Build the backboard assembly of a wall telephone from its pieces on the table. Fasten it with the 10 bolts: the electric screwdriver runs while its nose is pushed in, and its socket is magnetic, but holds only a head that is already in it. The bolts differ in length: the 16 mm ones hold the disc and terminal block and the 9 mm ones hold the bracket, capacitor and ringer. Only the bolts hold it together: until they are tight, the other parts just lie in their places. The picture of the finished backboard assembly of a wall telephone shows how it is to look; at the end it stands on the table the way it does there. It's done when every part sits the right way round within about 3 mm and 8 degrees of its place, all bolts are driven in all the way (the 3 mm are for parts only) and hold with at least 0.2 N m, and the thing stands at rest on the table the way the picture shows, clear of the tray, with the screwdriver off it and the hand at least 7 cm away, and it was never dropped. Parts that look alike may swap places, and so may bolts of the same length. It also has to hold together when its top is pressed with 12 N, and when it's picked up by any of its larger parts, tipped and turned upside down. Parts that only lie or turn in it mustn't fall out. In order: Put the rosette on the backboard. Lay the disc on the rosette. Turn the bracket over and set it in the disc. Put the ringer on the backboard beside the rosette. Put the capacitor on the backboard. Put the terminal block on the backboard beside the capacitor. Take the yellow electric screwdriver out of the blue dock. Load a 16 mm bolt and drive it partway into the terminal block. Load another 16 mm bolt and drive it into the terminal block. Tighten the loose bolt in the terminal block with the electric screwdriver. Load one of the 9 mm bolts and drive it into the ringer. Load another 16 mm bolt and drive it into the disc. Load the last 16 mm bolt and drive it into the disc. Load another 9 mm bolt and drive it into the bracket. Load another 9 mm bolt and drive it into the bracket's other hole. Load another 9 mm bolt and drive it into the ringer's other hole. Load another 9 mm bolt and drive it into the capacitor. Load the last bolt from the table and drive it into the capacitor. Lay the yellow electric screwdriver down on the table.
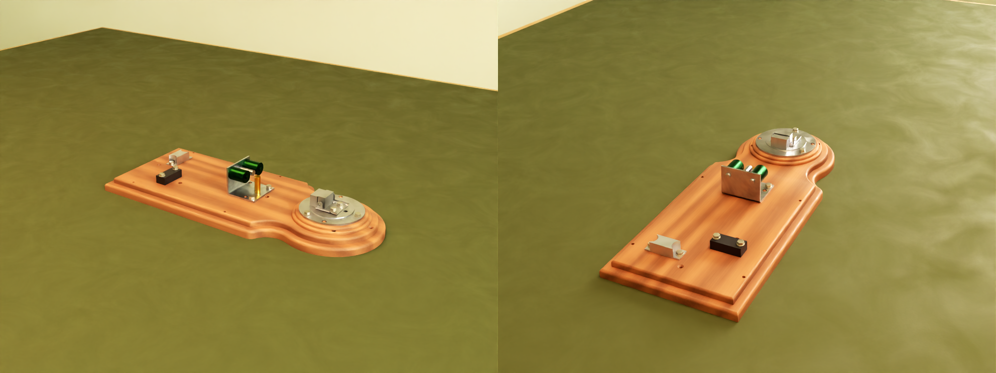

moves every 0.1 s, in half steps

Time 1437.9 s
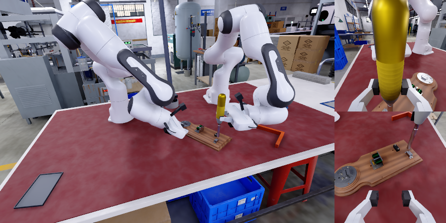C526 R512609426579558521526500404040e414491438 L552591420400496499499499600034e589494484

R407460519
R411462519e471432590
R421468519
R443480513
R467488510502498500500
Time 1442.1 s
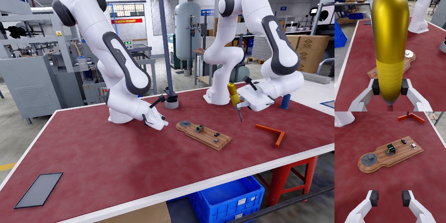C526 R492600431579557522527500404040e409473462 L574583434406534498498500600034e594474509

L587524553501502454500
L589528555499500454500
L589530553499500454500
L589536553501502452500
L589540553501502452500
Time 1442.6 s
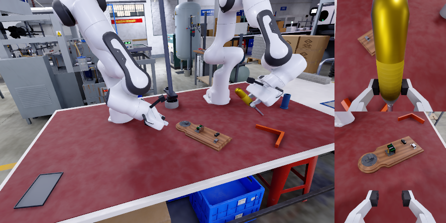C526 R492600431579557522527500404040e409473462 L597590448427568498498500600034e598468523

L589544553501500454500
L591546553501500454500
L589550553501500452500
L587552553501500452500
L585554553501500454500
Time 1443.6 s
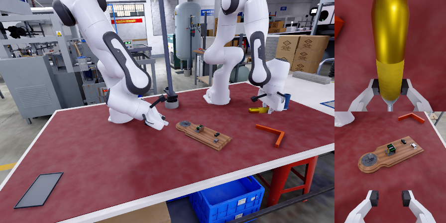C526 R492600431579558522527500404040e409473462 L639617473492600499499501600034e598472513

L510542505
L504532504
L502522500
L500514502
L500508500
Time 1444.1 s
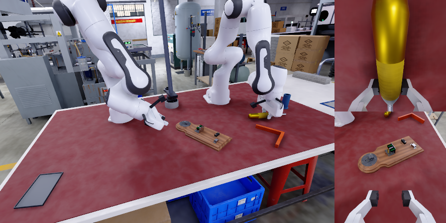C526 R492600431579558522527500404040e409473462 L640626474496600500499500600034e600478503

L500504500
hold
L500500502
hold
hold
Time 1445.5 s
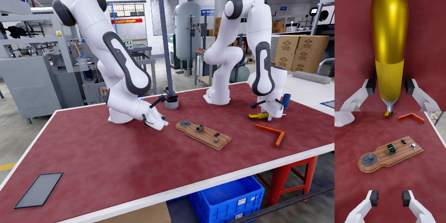C526 R492600431579557522527500404040e409473462 L641627474496600500499500600057e600478502

hold
hold
L500500500500500500460
L500492500500500500460
L500480500
L500462500498500500506
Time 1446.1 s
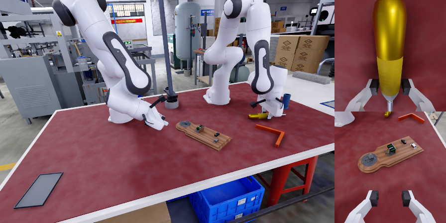C526 R492600431579557522527500404040e409473462 L641624474496600500499500600034e599477504

L500446500
L500436500
L502434498
L500440500
L498446500
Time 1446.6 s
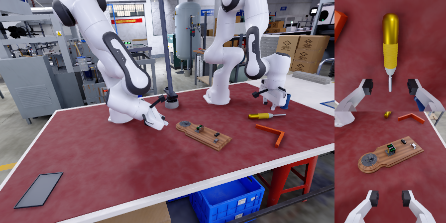C526 R492600431579557522527500404040e409473462 L641609474496600500499500600060e601467526

L498450502
L502456500
L502466500
L500480500
hold
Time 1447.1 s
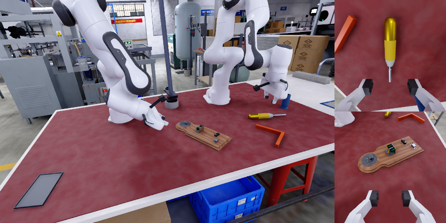C526 R492600431579557522527500404040e409473462 L641600474496600500499500600060e607465545

L500498500
hold
hold
hold
hold
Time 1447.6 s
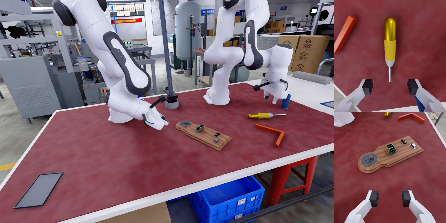C526 R492600431579557522527500404040e409473462 L641600474496600500499500600060e607465546

hold
hold
hold
hold
hold
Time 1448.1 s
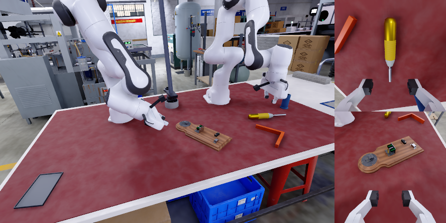C526 R492600431579557522527500404040e409473462 L641600474496600500499500600060e607465546

done
